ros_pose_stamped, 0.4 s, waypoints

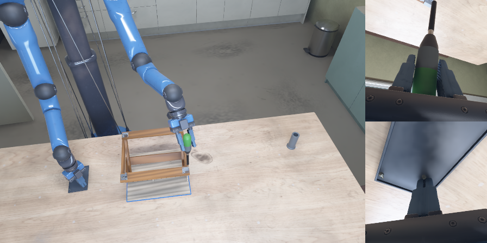R 523 -236 778, 23 10 -97, -40 92 0, 2. L 802 228 1125, 64 -5 -76, 9 100 1, 38. Base. Camera 1428 -93 2051, -60 29 -74, 46 89 -3
right_pose: {position: {x: 0.5229, y: -0.2360, z: 0.7781}, orientation: {x: -0.201, y: 0.971, z: 0.025, w: 0.125}}
right_gripper: {position: 0.0018}
left_pose: {position: {x: 0.8016, y: 0.2283, z: 1.1249}, orientation: {x: 0.042, y: 0.938, z: -0.011, w: 0.344}}
left_gripper: {position: 0.0380}
base: {forward: 0.0000, left: 0.0000, turn_left: 0.000}

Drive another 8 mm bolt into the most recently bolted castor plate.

right_pose: {position: {x: 0.5229, y: -0.2254, z: 0.8082}, orientation: {x: -0.129, y: 0.985, z: 0.067, w: 0.097}}
right_gripper: {position: 0.0003}
left_pose: {position: {x: 0.8010, y: 0.2267, z: 1.1259}, orientation: {x: 0.045, y: 0.937, z: -0.016, w: 0.346}}
left_gripper: {position: 0.0288}
base: {forward: -0.0001, left: -0.0001, turn_left: 0.000}
